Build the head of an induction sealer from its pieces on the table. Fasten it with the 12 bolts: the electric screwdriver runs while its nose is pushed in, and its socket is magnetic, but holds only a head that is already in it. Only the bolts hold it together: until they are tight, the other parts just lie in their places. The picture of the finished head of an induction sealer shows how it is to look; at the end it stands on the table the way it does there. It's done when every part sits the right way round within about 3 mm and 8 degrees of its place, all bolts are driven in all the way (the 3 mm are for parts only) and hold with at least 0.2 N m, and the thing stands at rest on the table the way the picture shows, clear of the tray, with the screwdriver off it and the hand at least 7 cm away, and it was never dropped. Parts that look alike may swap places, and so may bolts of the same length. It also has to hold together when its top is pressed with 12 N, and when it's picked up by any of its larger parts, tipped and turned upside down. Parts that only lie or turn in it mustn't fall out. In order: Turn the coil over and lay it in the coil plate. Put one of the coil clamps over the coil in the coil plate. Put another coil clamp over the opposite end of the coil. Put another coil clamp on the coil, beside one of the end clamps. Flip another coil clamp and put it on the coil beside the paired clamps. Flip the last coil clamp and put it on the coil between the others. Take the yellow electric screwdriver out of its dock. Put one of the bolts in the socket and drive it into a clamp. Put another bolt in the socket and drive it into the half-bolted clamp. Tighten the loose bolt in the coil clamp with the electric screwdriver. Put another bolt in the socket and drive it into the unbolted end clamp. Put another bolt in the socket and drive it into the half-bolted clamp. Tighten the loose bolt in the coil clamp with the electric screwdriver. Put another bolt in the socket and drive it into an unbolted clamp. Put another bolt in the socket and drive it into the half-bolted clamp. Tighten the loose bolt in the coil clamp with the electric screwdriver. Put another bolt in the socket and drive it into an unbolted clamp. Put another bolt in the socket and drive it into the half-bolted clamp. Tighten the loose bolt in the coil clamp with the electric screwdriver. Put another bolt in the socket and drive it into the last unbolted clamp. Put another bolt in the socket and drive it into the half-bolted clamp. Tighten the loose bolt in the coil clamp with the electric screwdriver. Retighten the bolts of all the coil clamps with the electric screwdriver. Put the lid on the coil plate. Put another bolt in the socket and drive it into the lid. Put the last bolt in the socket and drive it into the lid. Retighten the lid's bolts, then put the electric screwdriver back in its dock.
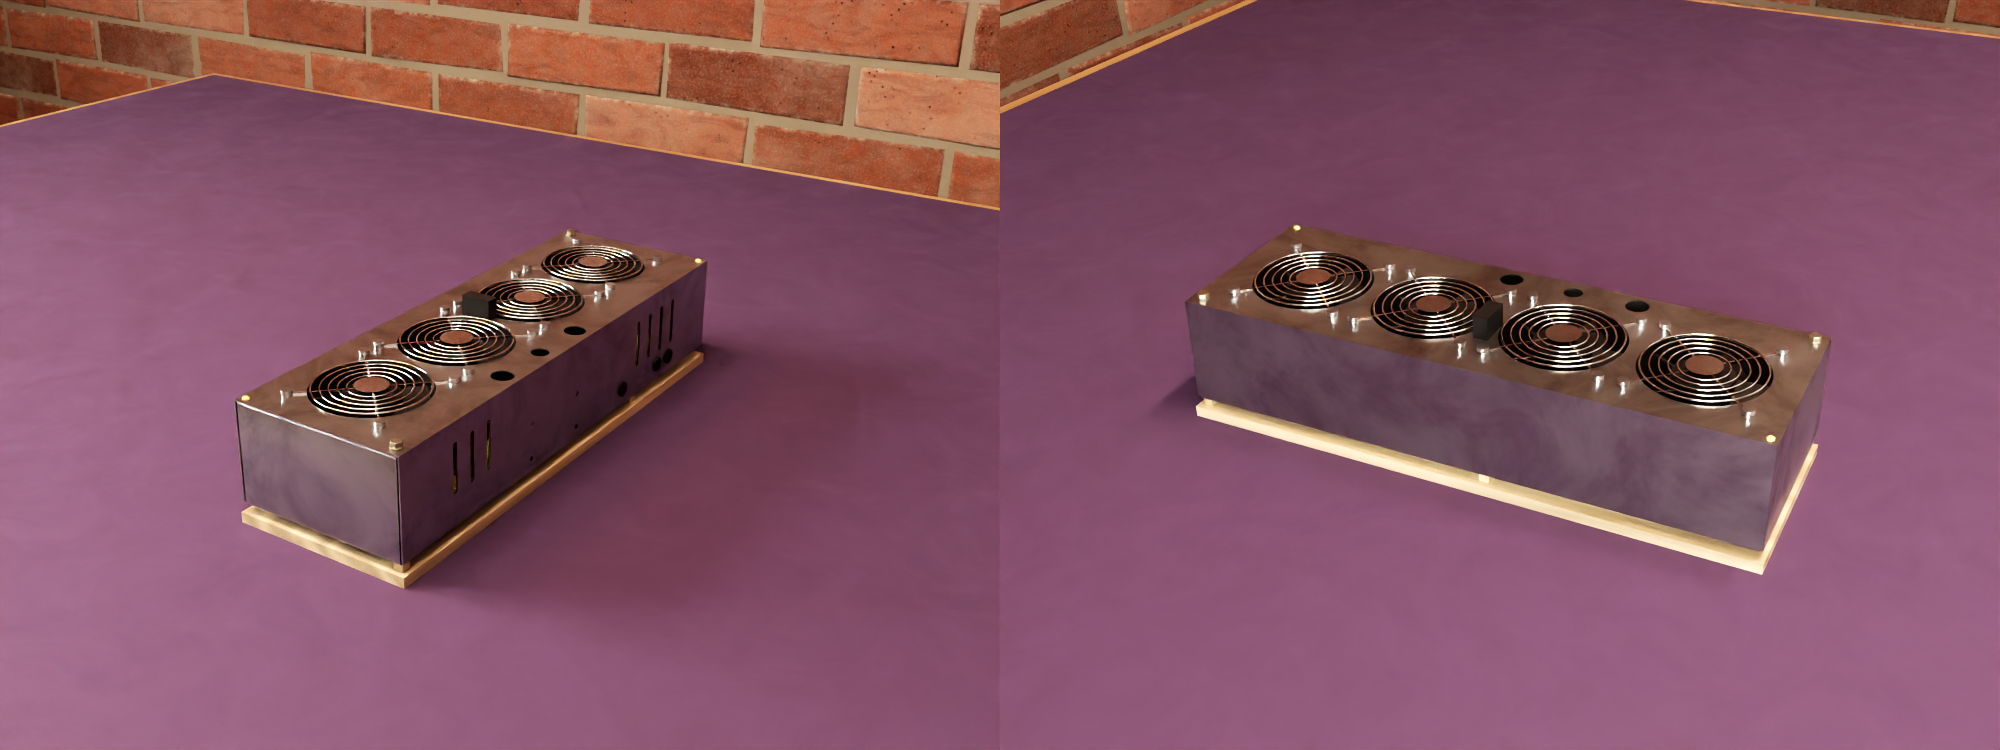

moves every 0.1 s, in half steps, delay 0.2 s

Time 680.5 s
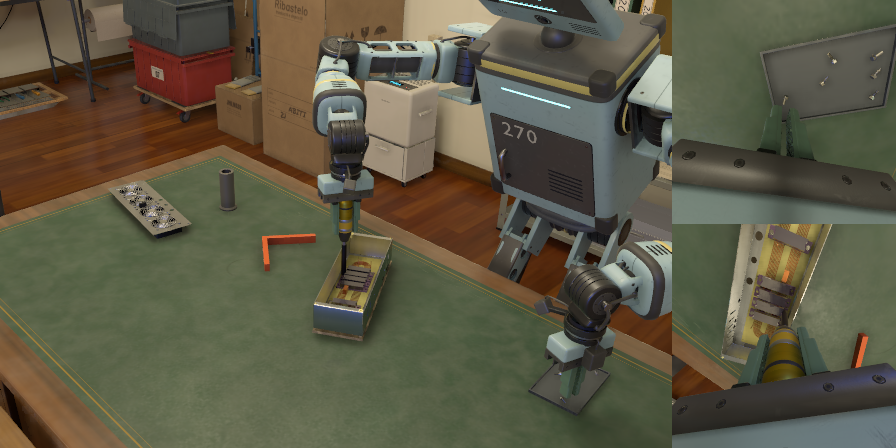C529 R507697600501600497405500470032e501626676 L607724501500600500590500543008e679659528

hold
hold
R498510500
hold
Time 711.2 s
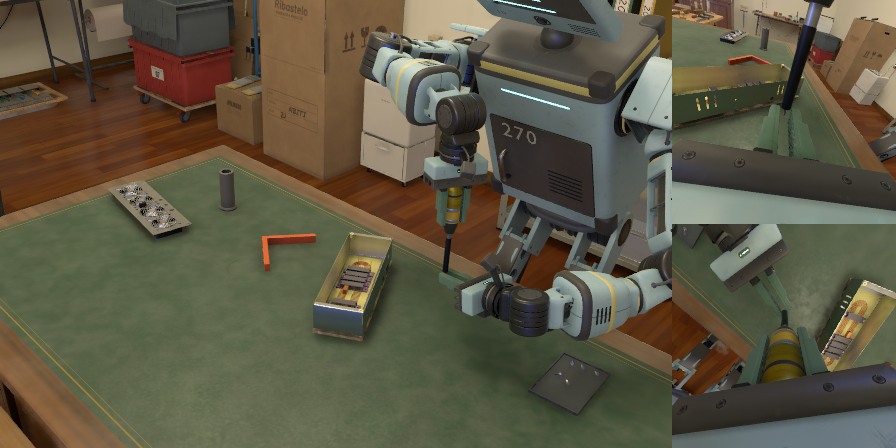C529 R558671563501600497405500470032e527612636 L557702564443518580582501558012e662687544

R500480500
R500478500
R500486500
hold
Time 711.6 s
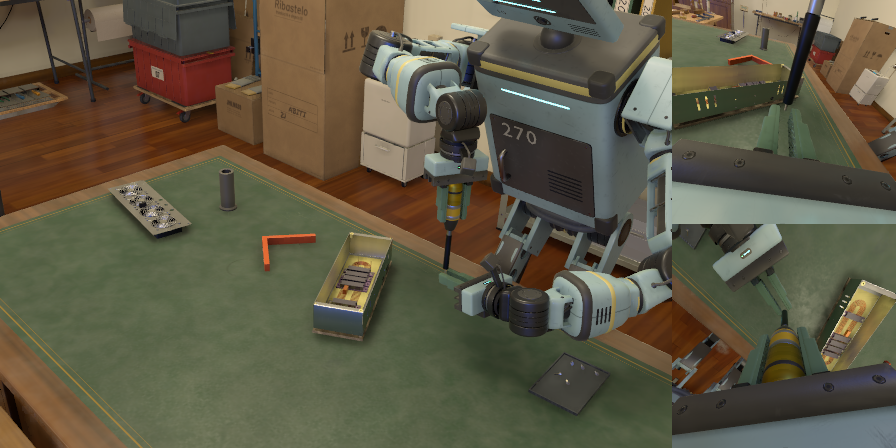C529 R558667563501600497405500470032e527610636 L557702564443518580582501558012e662687544

hold
hold
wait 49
L500500500500500500497
R494498506 L504502496496502504500
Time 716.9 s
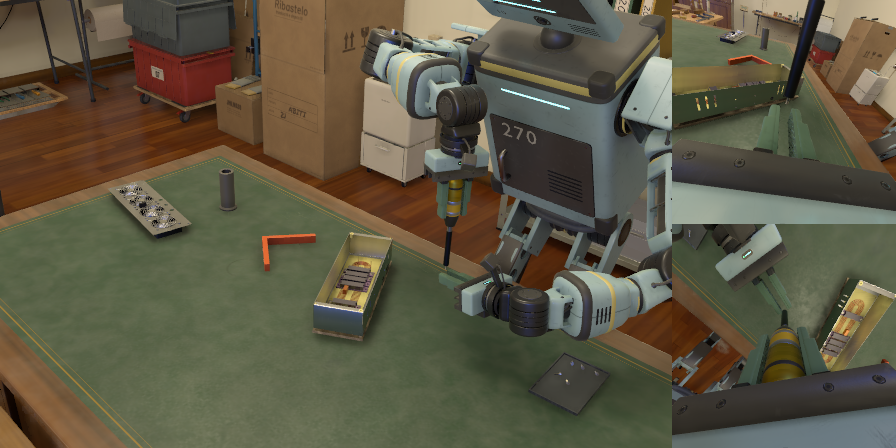C529 R558667563501600497405500470032e527610636 L557702564443518580582501558012e662687544

R485502513 L511504493487502507500
R466508523 L519508483471504516500
R449514534e463500537 L530512476456508523500
R430516547 L539518467444514528500
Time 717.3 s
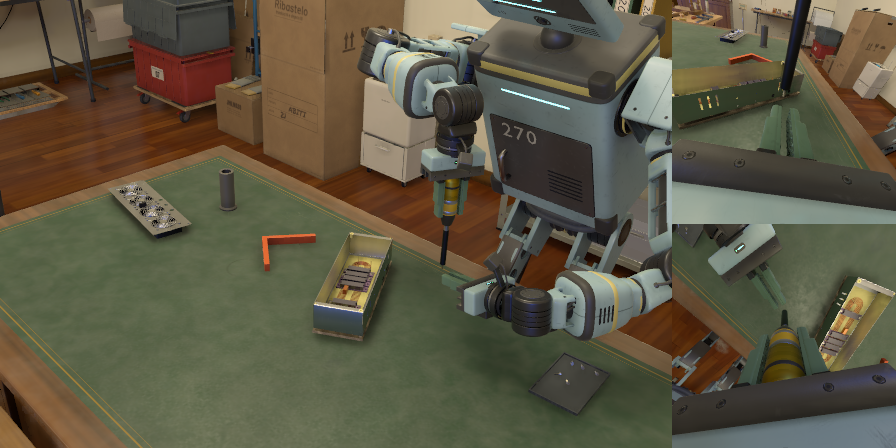C529 R555667565501600497405500470032e526610637 L559703562443521580582508557008e663686544

R422516554 L545522463435520533500
R417520558502502500500 L549524462433524535500
R417520558 L549526460433528531500
R422518554 L549524458432532529500
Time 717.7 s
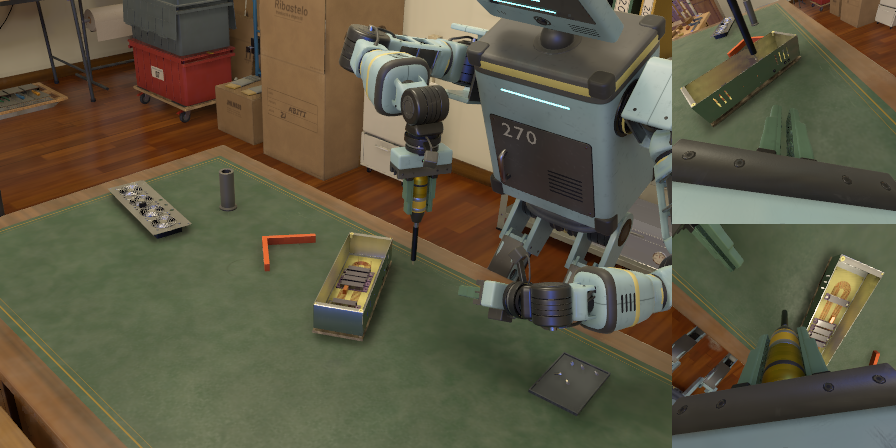C529 R538672577501600497404500470032e513612652 L569708554445544571580553529008e672682540

R426518548 L549522458432536527500
R443528538e476512544 L551522460434540525500e537472485
R460542525 L551524460436544521500
R479550512 L551522458438546517500
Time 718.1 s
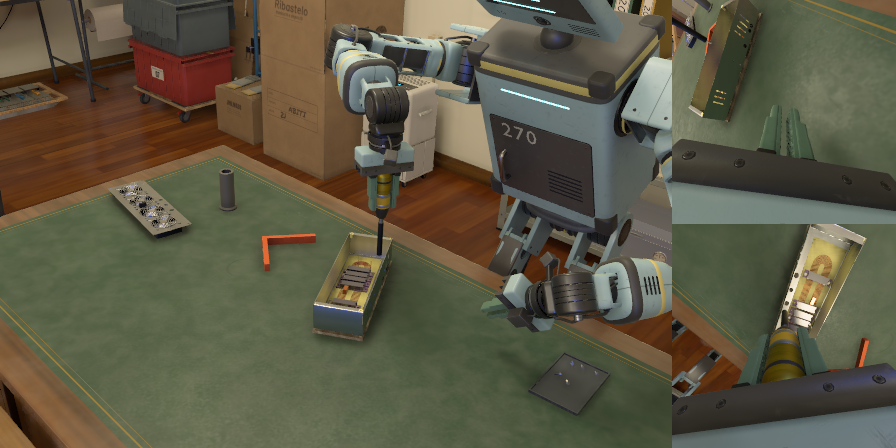C529 R523677588501600497404501471032e506615664 L579713545450565557567571477008e680677537

R494550506 L550522456439550515500
R502534502 L552520456441554513500
R502512500 L554520456443556510500
L554518456445558506500
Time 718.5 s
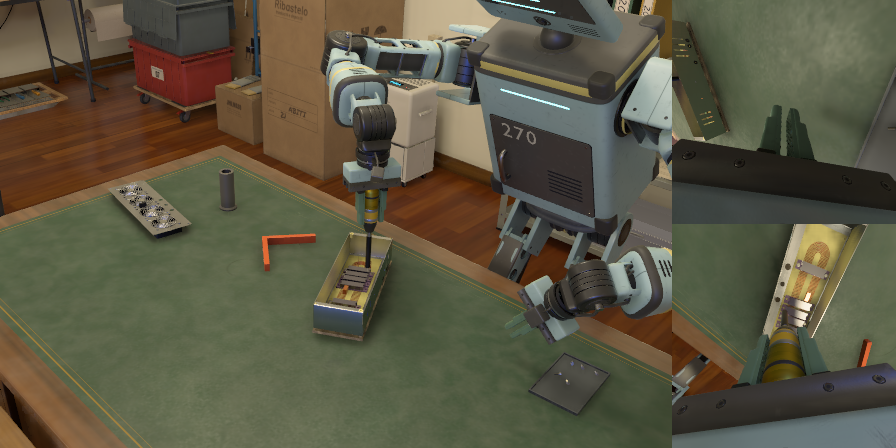C529 R520687590501600497404500471032e505619666 L589717537458580542544559432008e686673535

L551518458446560502500
L545516461452556498500
L539514465460548495500
L530510474472536496500
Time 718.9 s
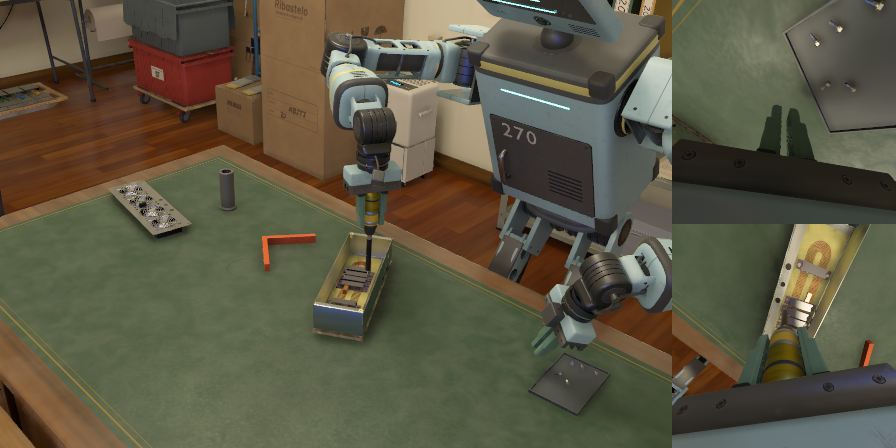C529 R520687590501600497404500471032e505620666 L600721527468592523504525403008e692668534

L521506484482524497500
L510504495492512497500
L502500498
hold
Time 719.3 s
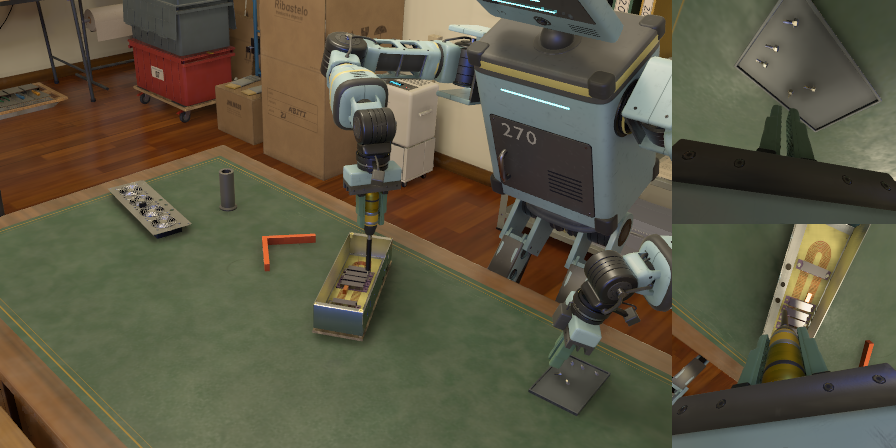C529 R520687590501600497404500471032e505620666 L606723522475596512480507402008e695665533

hold
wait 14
R500506502
R500516504
R502526504
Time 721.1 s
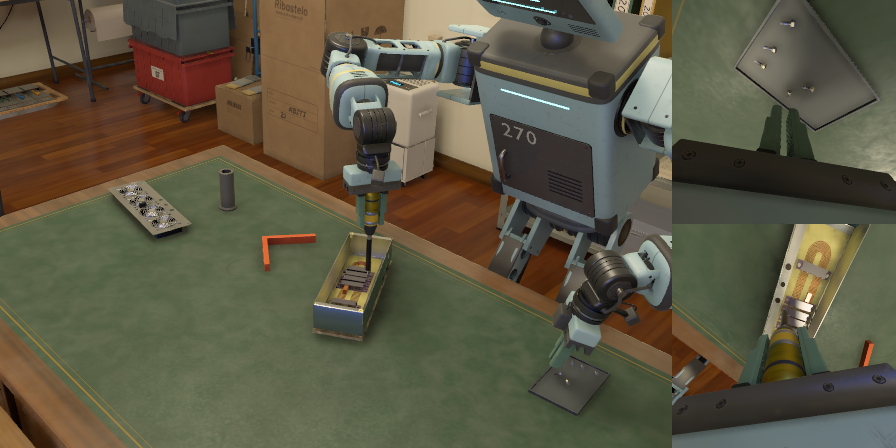C529 R520687590501600497404500471032e505620666 L606723522475596512481507402008e694665533

R502530504
R502528504
R502520502
R502510500
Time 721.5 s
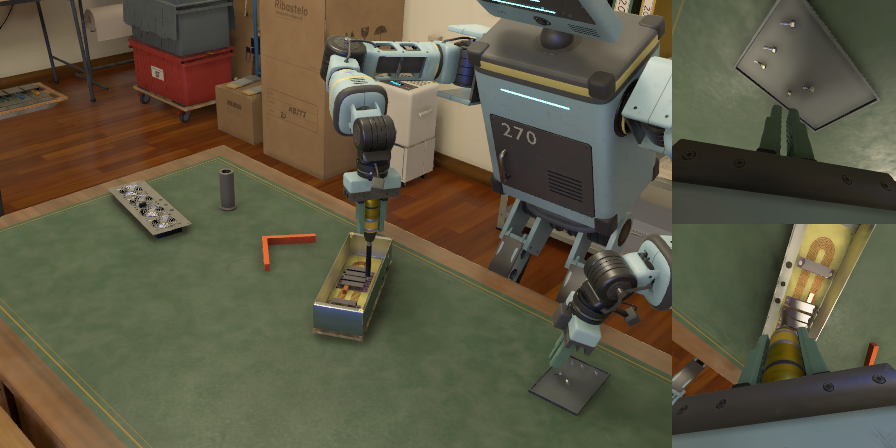C529 R520693591501600497404500471032e504623666 L606723522475596512481507402008e694665533

hold
hold
hold
hold
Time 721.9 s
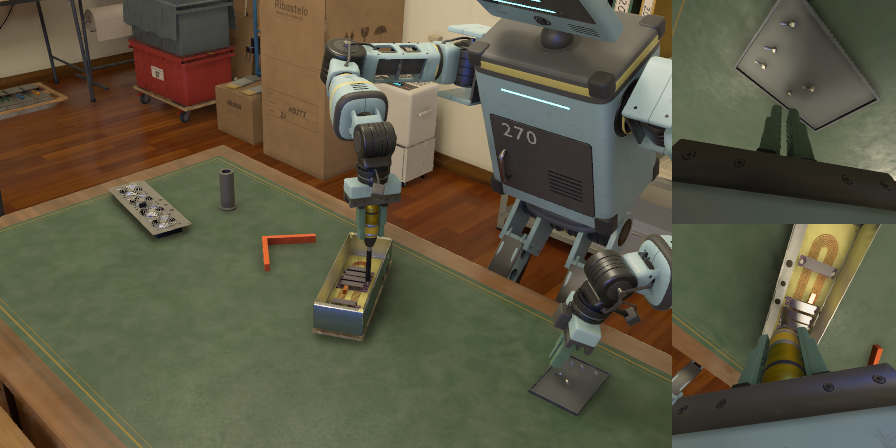C529 R520695591501600497404500471032e504624666 L606723522475596512481507402008e694665533

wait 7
R500502502
R500500502
R500498502
R502498500
hold
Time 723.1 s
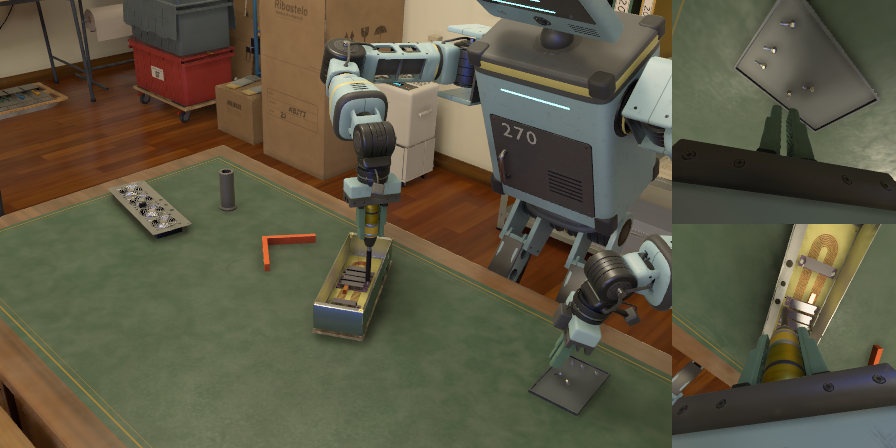C529 R520695591501600497404500471032e504624666 L606723522475596512481507402008e694665533

R502500500
R502502500
hold
R500500500
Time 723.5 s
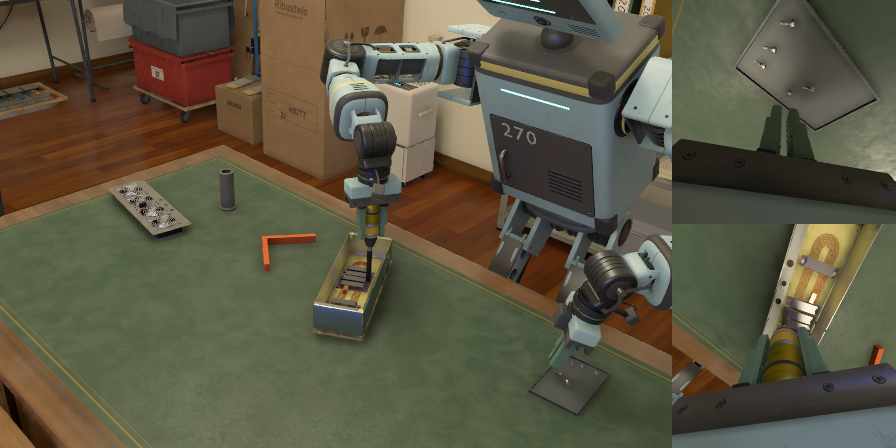C529 R521695591501600497404500471032e504624666 L606723522475596512481507402008e694665533

hold
hold
hold
hold
